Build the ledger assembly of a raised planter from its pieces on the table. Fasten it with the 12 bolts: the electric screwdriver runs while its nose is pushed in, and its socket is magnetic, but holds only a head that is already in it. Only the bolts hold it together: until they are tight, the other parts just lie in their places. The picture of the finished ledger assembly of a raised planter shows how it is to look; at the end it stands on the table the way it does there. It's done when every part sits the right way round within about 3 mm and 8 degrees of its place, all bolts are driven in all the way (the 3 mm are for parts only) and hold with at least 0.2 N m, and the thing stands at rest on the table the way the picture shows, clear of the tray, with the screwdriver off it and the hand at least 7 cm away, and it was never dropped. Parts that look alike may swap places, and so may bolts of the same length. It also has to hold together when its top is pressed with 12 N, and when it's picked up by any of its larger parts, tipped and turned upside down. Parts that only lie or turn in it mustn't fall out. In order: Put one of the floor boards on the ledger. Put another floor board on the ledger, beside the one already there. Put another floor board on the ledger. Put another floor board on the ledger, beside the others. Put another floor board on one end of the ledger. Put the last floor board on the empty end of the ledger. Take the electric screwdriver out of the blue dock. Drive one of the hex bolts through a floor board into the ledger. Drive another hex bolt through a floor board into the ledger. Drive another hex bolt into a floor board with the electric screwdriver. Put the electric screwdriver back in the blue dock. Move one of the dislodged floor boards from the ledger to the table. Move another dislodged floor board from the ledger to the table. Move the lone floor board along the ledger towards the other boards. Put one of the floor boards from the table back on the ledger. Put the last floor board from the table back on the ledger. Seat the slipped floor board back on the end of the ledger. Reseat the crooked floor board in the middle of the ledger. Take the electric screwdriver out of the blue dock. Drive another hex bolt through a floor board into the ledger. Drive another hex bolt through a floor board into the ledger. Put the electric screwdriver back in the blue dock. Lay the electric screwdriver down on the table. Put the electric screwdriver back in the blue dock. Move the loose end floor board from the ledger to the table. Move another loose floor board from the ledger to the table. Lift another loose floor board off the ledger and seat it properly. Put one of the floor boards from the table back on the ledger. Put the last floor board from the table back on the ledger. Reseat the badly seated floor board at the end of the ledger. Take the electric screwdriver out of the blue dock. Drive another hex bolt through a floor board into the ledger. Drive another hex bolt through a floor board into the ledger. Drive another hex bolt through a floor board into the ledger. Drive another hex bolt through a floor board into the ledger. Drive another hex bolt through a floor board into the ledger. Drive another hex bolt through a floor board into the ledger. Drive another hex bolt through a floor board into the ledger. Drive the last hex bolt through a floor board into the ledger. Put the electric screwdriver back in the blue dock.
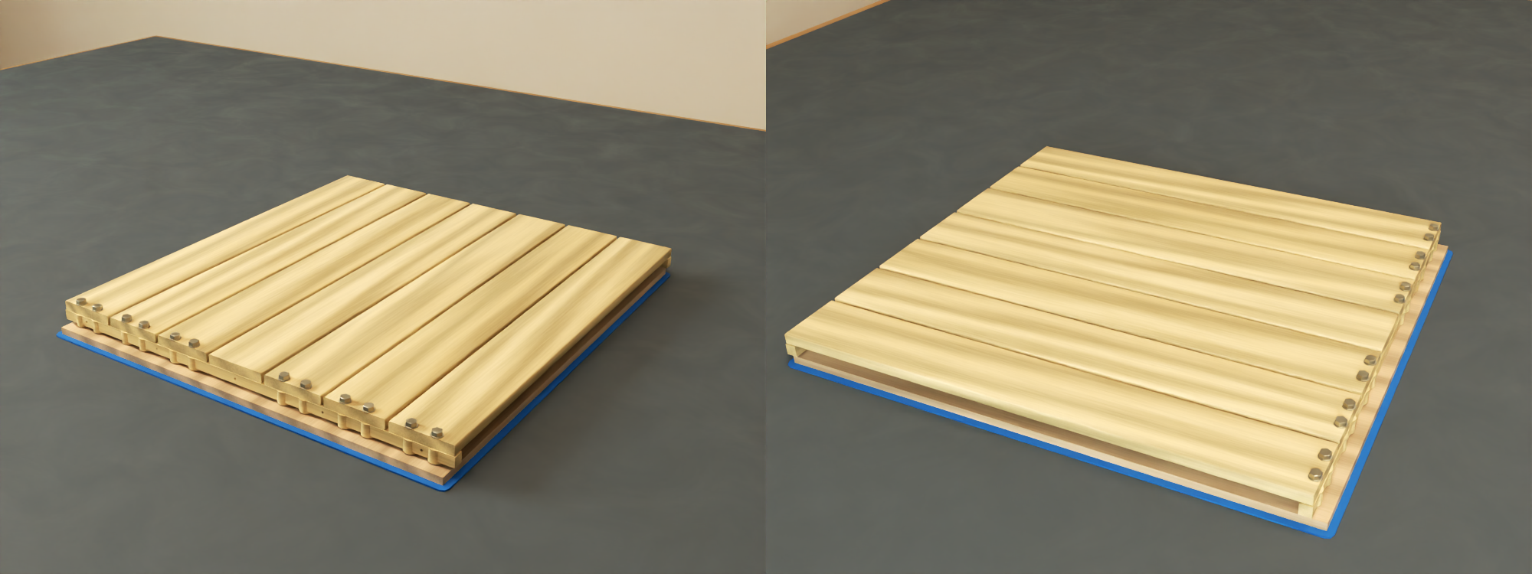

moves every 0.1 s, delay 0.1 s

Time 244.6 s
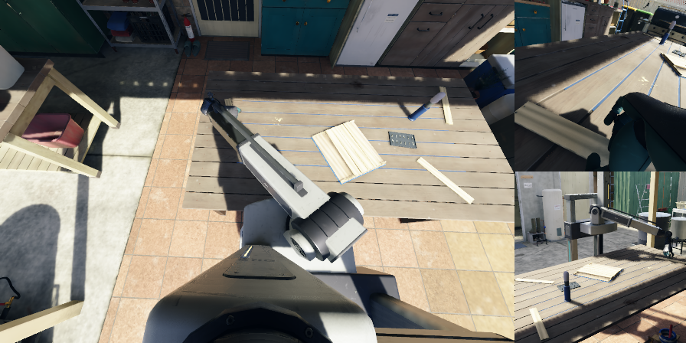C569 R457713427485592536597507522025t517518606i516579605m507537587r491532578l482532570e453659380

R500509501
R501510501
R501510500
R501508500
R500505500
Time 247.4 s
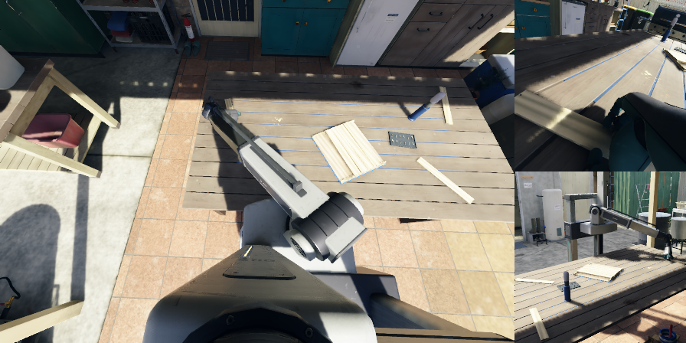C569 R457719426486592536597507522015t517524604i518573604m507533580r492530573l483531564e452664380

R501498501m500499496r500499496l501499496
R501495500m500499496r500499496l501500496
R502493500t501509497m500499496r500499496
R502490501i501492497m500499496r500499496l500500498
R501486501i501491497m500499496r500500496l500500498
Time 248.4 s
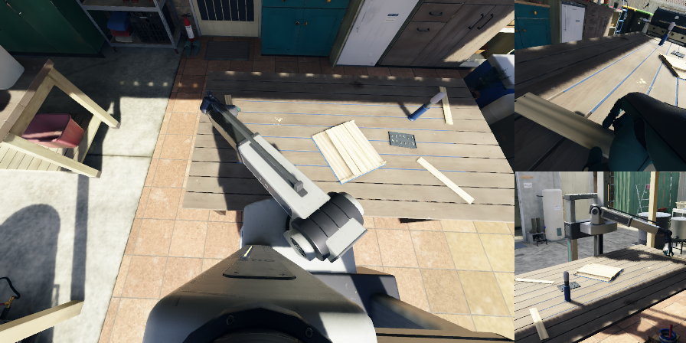C569 R458710426485592535597507522013t518525604i517572605m507532570r492529564l483531556e453656380

Rt499508497
hold
hold
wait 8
Ri502491496
hold
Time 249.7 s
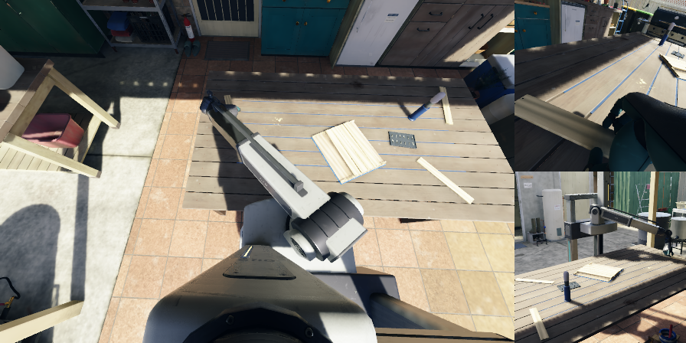C569 R457710426485592536597507522013t517525604i517572605m507532570r492529564l483531556e453656380

hold
hold
hold
R503496500
R509489499
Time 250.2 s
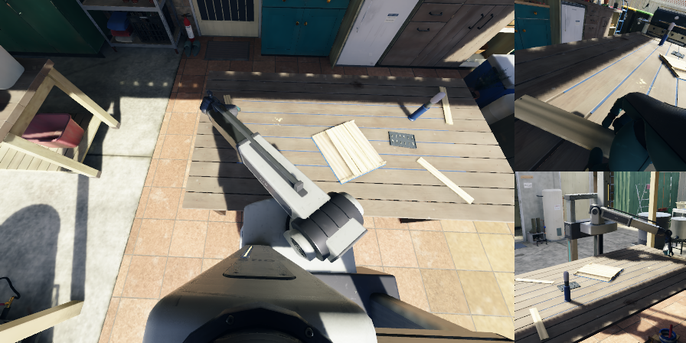C569 R458709426485592536597507522013t517524604i518572605m507532570r492529564l483531556e453655380

R516483499499497500500
R522480499497490500500
R526480498496485500500
R528482496496483500500
R529483496496482500500
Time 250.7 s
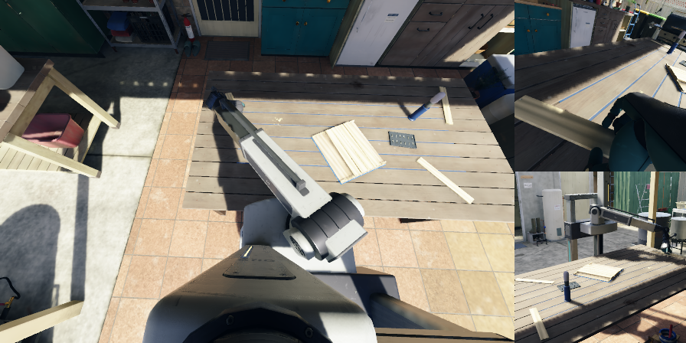C569 R469700424480594527591508540013t517524604i518572605m507532570r492529564l483531556e468645376

R529484496496482500500
R530487495496482499500
R531490495496482499500
R531492495496482499500t501508498
R531494495496482498500
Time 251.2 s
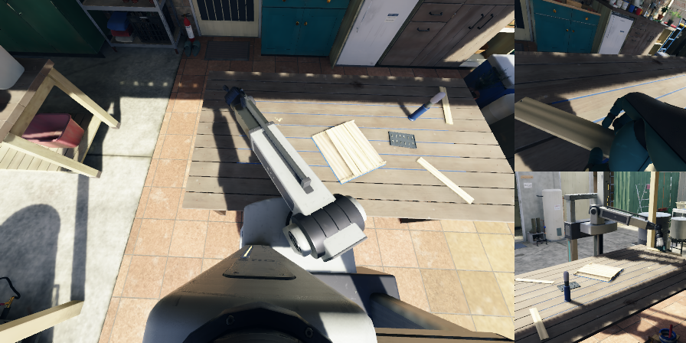C569 R483694421474596513575511565013t517524604i518572605m507532570r492529564l483531556e490638372

R531496494496482498500
R530498494497482498500
R530499493497482498500
R530500493497481498500
R530499493497481498500
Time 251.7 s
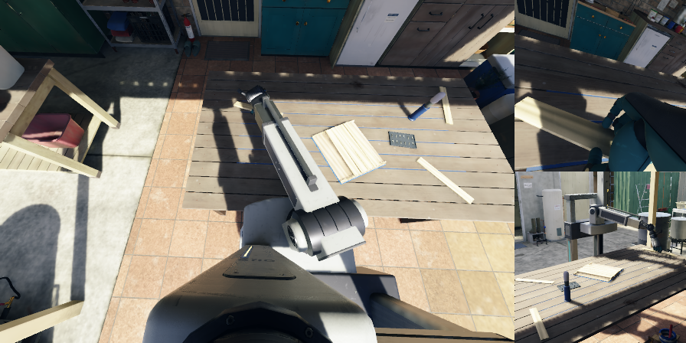C569 R501692417476597497546514588013t517524605i518572604m507532570r492529564l483531556e510635369

R531498492497482497500
R530497492497482497500
R531497490498481497500
R532498489498481497500
R532499489498482497500
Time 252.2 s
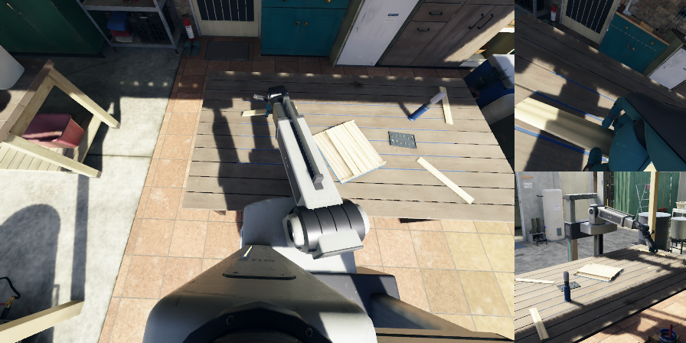C569 R517691411485598486513516598013t517524605i518572604m507532570r492529564l483531556e528633366

R531499489498482497500
R530500488498481497500
R529500487499481498500
R530500487499482498500
R529500487499482497500
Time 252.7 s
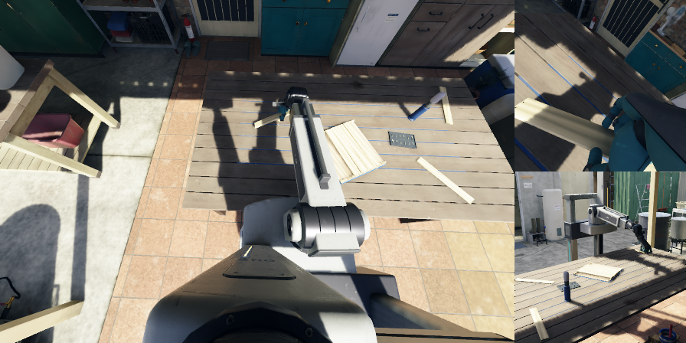C569 R532691405494598481483518597013t517524605i518572604m507532570r492529564l483531556e544632363

R530501487499481497500
R530501487499481497500
R529502488499482498500
R529502489500482498500
R530500488500481498500
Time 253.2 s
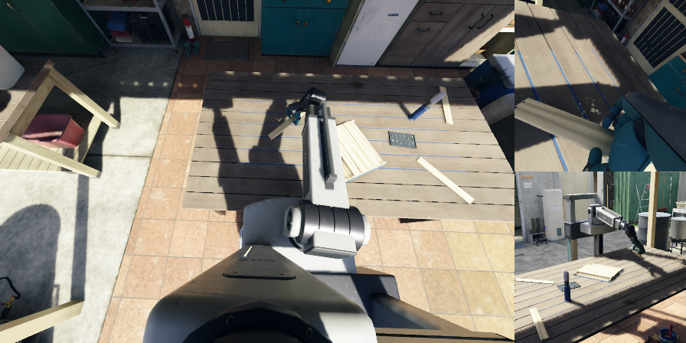C569 R550692397507598481449520584013t517524605i518572604m507532570r492529564l483531556e559632361

R530499487499481498500
R529501487499481498500
R528502487500481498500
R529502486500482499500
R529501485499482499500
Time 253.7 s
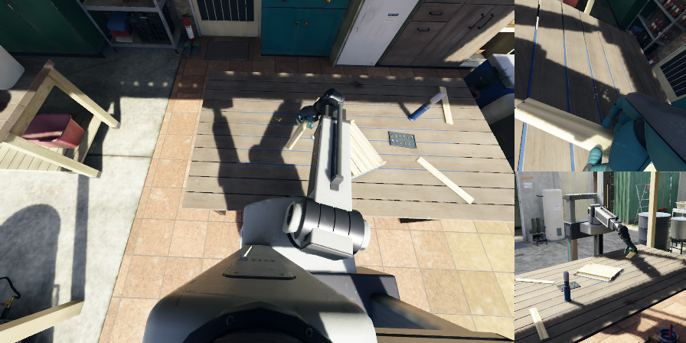C569 R566692389516598486424521561013t517524605i518572604m507533570r492529564l483531556e574632359

R528501484499481499500
R527500483499481499500
R527500483499481499500
R526501484499481499500
R526502484498481499500
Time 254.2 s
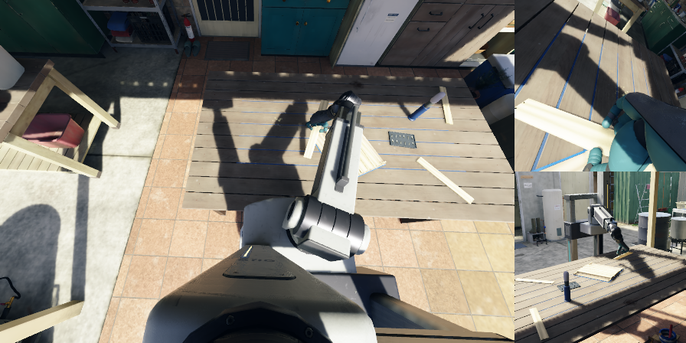C569 R579692381521597492409522534013t517524605i518572604m507533570r492529564l483531556e586632357

R525504484496482500500
R524506485494483501500
R524508486492483501500
R523509486489484502500
R522510486487486502500
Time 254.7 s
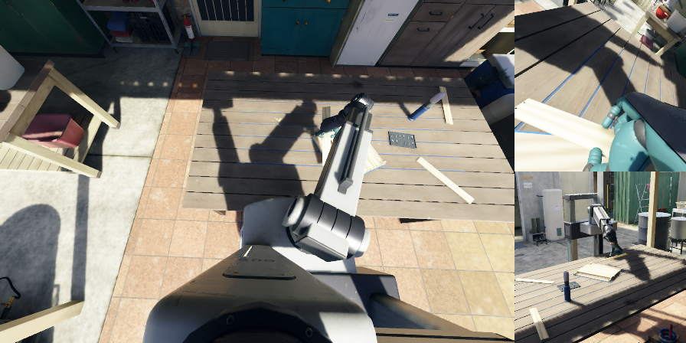C569 R592695372522597490402522500013t517524605i518572604m507533570r492529564l483531556e598636361

R520511488486487500500
R519512489485487499500
R518514488485487499500
R517516488486489499500
R515518489489492498500
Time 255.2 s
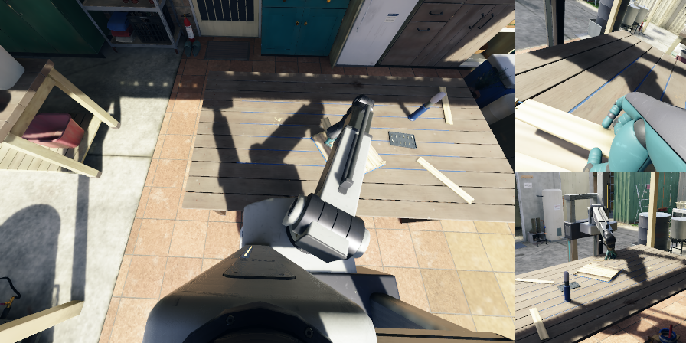C569 R603702364525593472406517471013t517524605i518572604m507533570r492529564l483531556e604647369

R513518490492494498500
R510518492
R506514495
R502507498
hold
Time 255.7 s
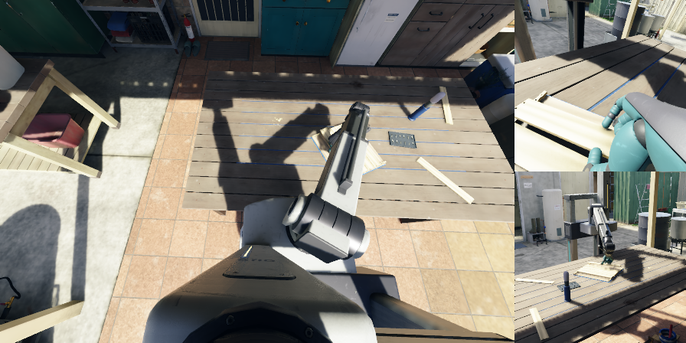C569 R608710359528589466408515463013t517524605i518572604m507533570r492529564l483531556e606655370

hold
hold
hold
hold
hold
hold
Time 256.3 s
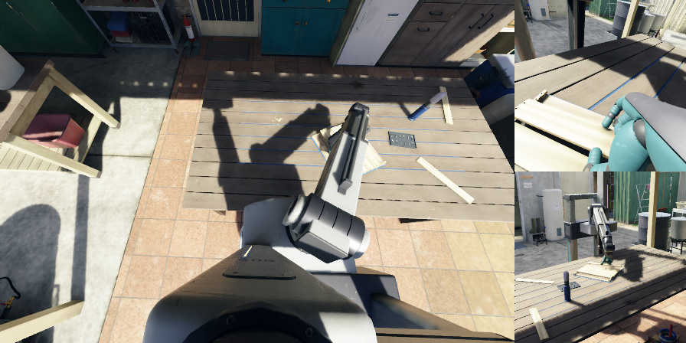C569 R608710359529589466408515463013t517524605i518572604m507533570r492529564l483531556e606655370

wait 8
R500500500499500499500
R500501501
R500502501498500499500
R500502501498500499500
R500502501498500499500
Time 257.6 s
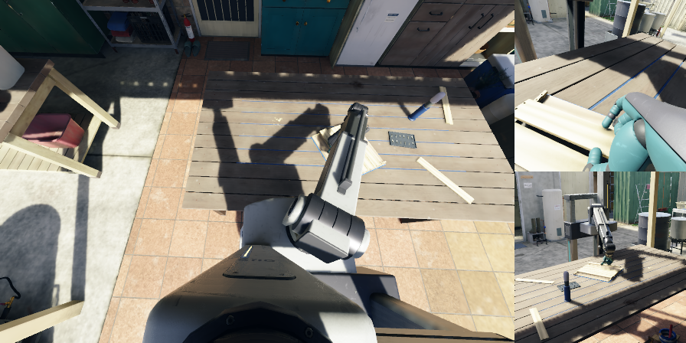C569 R608711359530588464409516463013t517524605i518572604m507533570r492529564l483531556e606656371

R500502501499500498500
R500502502499500498500
R500502502498500499500t500509497
R500503501
R500504501
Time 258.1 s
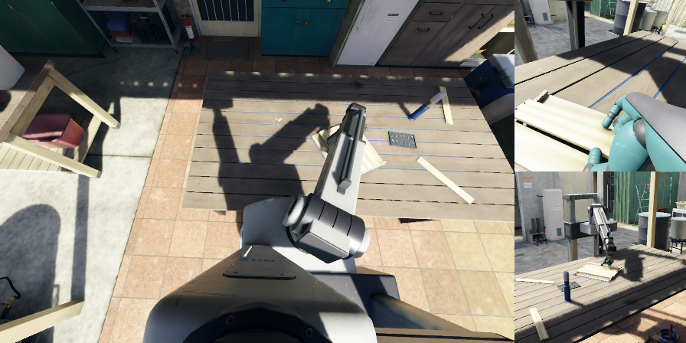C569 R609712359532586461409517462013t517524605i518572604m507533570r492529564l483531556e605658372

R500504501
R500503500
R500502500
hold
R501501501
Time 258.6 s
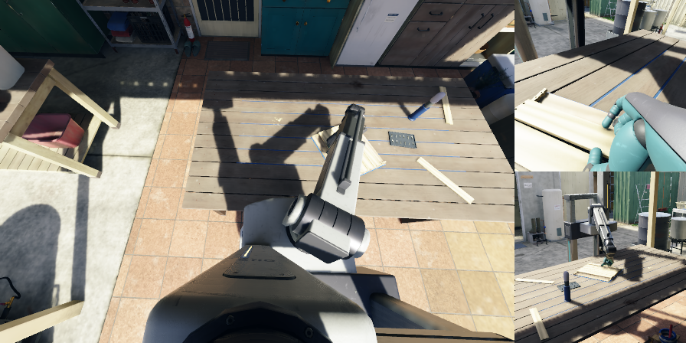C569 R609714359532586461409517462013t517524605i518572604m507533570r492529564l483531556e605659372

hold
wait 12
Rt501509497
hold
hold
hold
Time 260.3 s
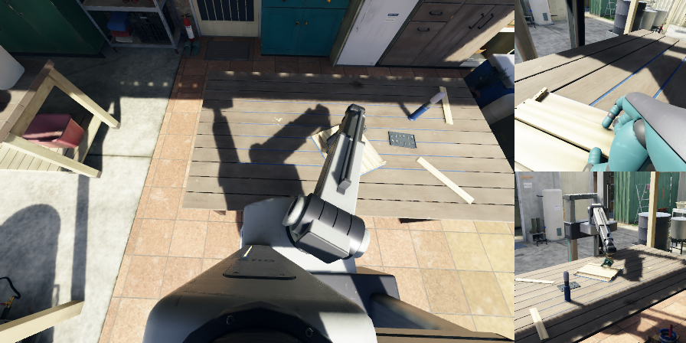C569 R609714359532586461409517462013t517524605i518572604m507533570r492529564l483531556e605659372

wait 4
R500499500
R500498500
R499498501
R499499501
hold
R500500500
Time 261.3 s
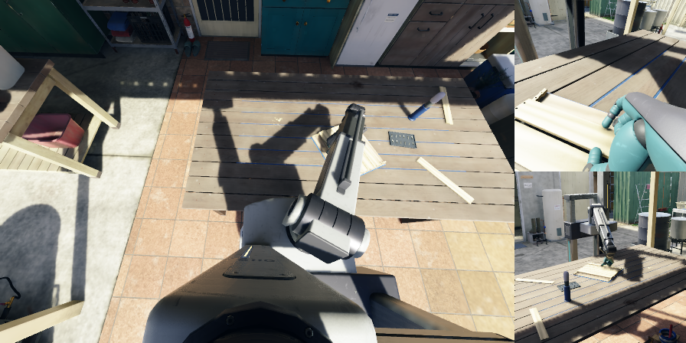C569 R609713359532586461409517462013t517524605i518572604m507533570r492529564l483531556e605659372

hold
R499502501
R499502501
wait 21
Rt500506498i500494498
Rt500501500i500499500r500500499
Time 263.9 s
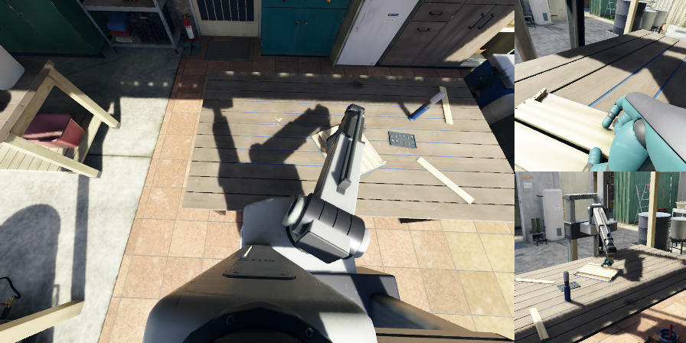C569 R608714359532586461409517462013t517524605i518572604m507533570r492529564l483531556e605659372

Rt500499500i500501500r500499500
Rr499500500
Rt500498500i500502500r500501500
Rt499496501i499504500m500501506r500501505l500500505
Rt499494501i499506500m500502509r500501506l499500506
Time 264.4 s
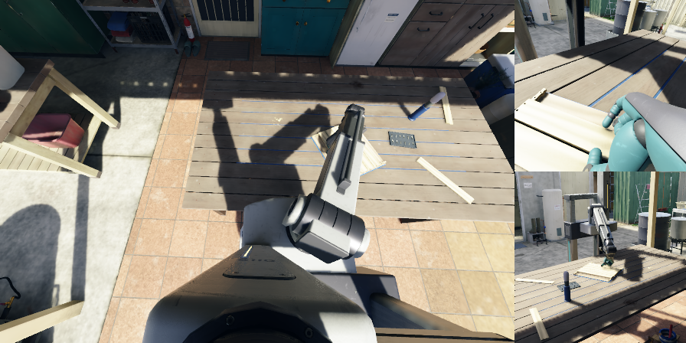C569 R608714359532586461409517462016t517522605i517574605m507533571r492529565l483531557e605659372

Ri499504500m500502509r499500504l500499508
Rm500503508r500500506l500501506
Rt500499500m500502507r499502507l500501505
Ri500500501m499501506l500502504
Rr500501503
